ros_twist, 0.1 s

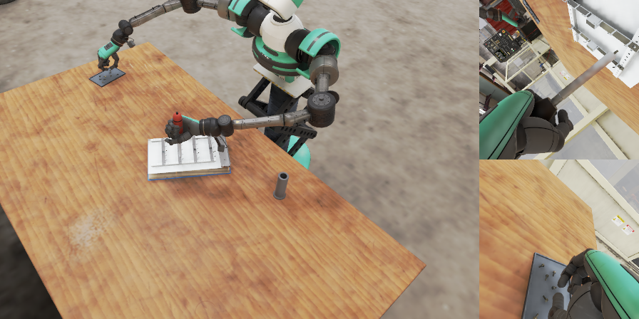R 599 -587 39, 8 -4 -100, 99 -11 8, 2, tips 17 35 106, 18 59 108, 6 43 74, -10 41 66, -21 39 59. L 731 105 188, 99 -10 -12, 12 98 16, 0, tips 35 -63 103, 20 -37 68, 5 -36 69, -9 -31 64, -21 -30 62. Base. Camera 1183 938 1115, -48 -48 -74, -75 66 6

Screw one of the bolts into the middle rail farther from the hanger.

right_twist: {linear: {x: 0.000, y: 0.000, z: 0.000}, angular: {x: 0.00, y: 0.00, z: 0.00}}
right_gripper: {position: 0.001}
right_thumb: {thumb_x: 0.000, thumb_y: 0.000, thumb_z: 0.000}
right_index: {index_x: 0.000, index_y: 0.000, index_z: 0.000}
right_middle: {middle_x: 0.000, middle_y: 0.000, middle_z: 0.000}
right_ring: {ring_x: 0.000, ring_y: 0.000, ring_z: 0.000}
right_little: {little_x: 0.000, little_y: 0.000, little_z: 0.000}
left_twist: {linear: {x: 0.013, y: 0.010, z: -0.029}, angular: {x: 0.00, y: 0.00, z: 0.00}}
left_gripper: {position: 0.000}
left_thumb: {thumb_x: 0.000, thumb_y: 0.000, thumb_z: 0.000}
left_index: {index_x: 0.000, index_y: 0.000, index_z: 0.000}
left_middle: {middle_x: 0.000, middle_y: 0.000, middle_z: 0.000}
left_ring: {ring_x: 0.000, ring_y: 0.000, ring_z: 0.000}
left_little: {little_x: 0.000, little_y: 0.000, little_z: 0.000}
cmd_vel: {linear: {x: 0.000, y: 0.000}, angular: {z: 0.00}}
